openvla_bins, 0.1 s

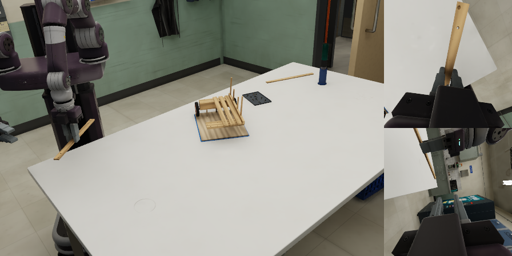R -644 26 1304, 84 20 -51, -7 -88 -47, 28. L -440 38 1358, 7 89 46, -98 -2 19, 18. Base. Camera 794, -8 -88 -47

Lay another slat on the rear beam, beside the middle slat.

128 128 128 128 128 128 76 125 119 121 128 126 127 39 128 128 128
